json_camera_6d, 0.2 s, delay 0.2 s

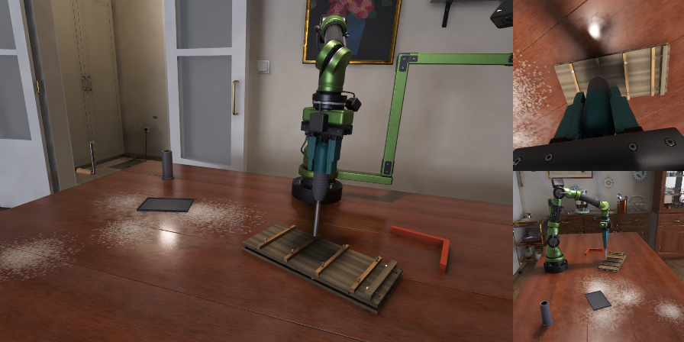R 143 -11 677, -5 96 26, 76 21 -62, 34. Camera 371, 3 -96 -27
{"arm": {"position": [0.143, -0.011, 0.677], "rotation": [0.648, -0.172, 0.742, 0.760, 0.206, -0.616], "gripper": 0.034}}

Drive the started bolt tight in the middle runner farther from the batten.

{"arm": {"position": [0.143, -0.005, 0.678], "rotation": [0.648, -0.169, 0.742, 0.760, 0.206, -0.617], "gripper": 0.024}}
